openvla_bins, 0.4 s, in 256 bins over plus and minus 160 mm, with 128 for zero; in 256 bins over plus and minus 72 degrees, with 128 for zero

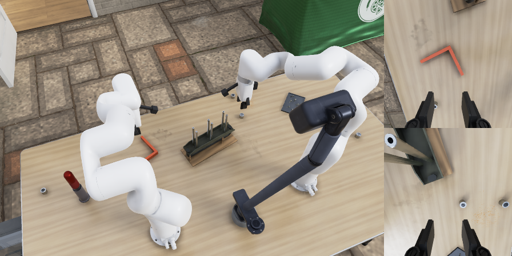R 239 -127 1429, 2 61 79, -22 -77 60, 42. L -243 -5 1296, 3 60 80, 26 76 -59, 42. Camera 1256, -2 -61 -80

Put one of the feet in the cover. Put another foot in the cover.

138 134 175 129 170 182 120 78 147 155 127 123 122 121
